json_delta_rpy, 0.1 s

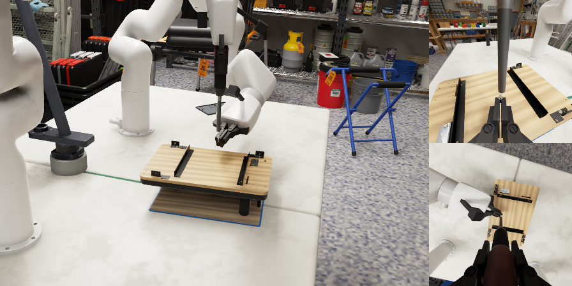R 423 23 355, 4 3 -100, 26 -97 -2, 34. L 435 51 148, -24 -90 -36, -97 25 0, 2. Camera 670 -1010 610, -22 89 -40, 96 26 5

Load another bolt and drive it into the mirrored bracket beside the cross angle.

{"right": {"grip": 0.00}, "left": {"position": {"x": -0.7, "y": 0.7, "z": 2.4}, "grip": 0.00}}
